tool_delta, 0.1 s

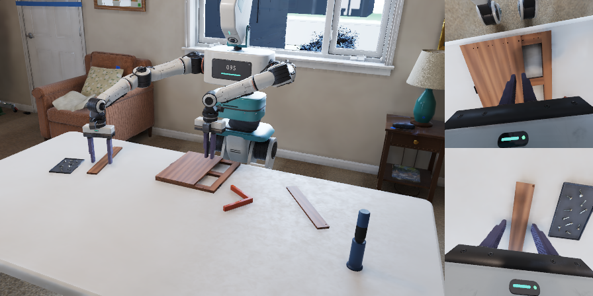R -525 747 1665, 1 100 0, -99 1 13, 70. L -36 697 1641, 0 100 0, 92 0 -39, 16. Base. Camera 767, 1 37 93, 100 -3 0

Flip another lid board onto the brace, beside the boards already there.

R501501506500500500500 L500500500
